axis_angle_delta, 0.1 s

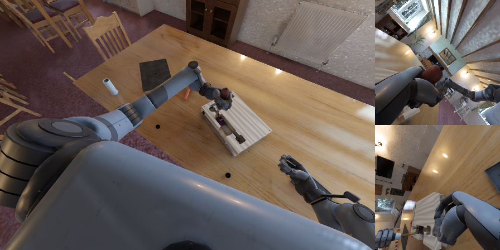R 359 -287 121, 36 93 1, 77 -29 -57, 0, tips 18 39 107, 24 50 109, 6 43 72, -13 41 64. L 434 -16 228, -91 -42 4, -42 91 -3, 0, tips 38 -59 105, 24 -37 71, 6 -36 70, -12 -32 65. Base. Head 21 62. Camera 110 23 648, 44 17 -88, 36 -93 0

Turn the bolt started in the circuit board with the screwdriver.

right position: 0.0 0.0 0.0; thumb: 0.0 0.0 0.0; index: 0.0 0.0 0.0; middle: 0.0 0.0 -0.1; ring: 0.0 0.0 0.0
left position: 0.0 0.0 0.0; rotation: 0.68 -0.72 0.15 0.5; thumb: -0.2 -0.5 -0.3; index: 0.0 -0.7 -1.5; middle: 0.1 -1.0 -1.2; ring: 0.0 -1.1 -1.3
base: 0.0 0.0 0.0
